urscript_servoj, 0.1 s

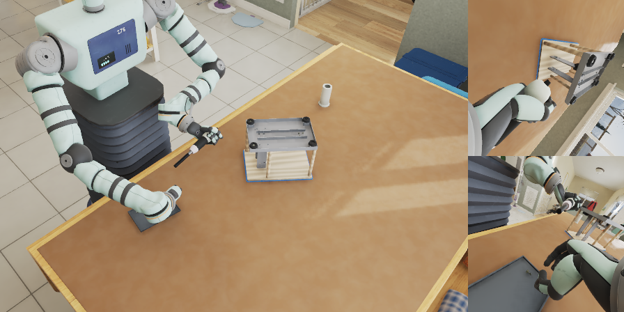R joints 44 24 -23 53 121 -115 -33, 460 -152 797, -38 10 -92, -2 99 12, 4, tips 15 28 90, 15 51 92, 6 37 63. L joints 41 25 -72 109 110 115 42, 482 74 930, 94 6 33, -31 -18 93, 0, tips 31 -54 86, 16 -29 60, 5 -28 60. Torso joints 279. Base. Camera 1162 -674 1892, -44 54 -72, 77 64 1
servoj([0.7644, 0.4124, -0.4016, 0.9285, 2.1118, -2.0072, -0.5824]) # right
rq_move(244) # right
set_thumb([0.015, 0.028, 0.090]) # right
set_index([0.015, 0.051, 0.092]) # right
set_middle([0.006, 0.037, 0.063]) # right
servoj([0.7137, 0.4379, -1.2513, 1.8940, 1.9244, 2.0016, 0.7322]) # left
rq_move(255) # left
set_thumb([0.031, -0.054, 0.086]) # left
set_index([0.016, -0.029, 0.060]) # left
set_middle([0.005, -0.028, 0.060]) # left
set_torso([0.279])
set_base([0.000, 0.000, 0.0000])

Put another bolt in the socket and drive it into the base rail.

servoj([0.7639, 0.4124, -0.4018, 0.9298, 2.1117, -2.0070, -0.5817]) # right
rq_move(245) # right
servoj([0.7116, 0.4830, -1.2393, 1.9451, 1.9419, 2.0054, 0.7232]) # left
set_thumb([0.028, -0.063, 0.080]) # left
set_index([0.018, -0.038, 0.041]) # left
set_middle([0.005, -0.039, 0.047]) # left
set_base([0.000, 0.000, 0.0003])
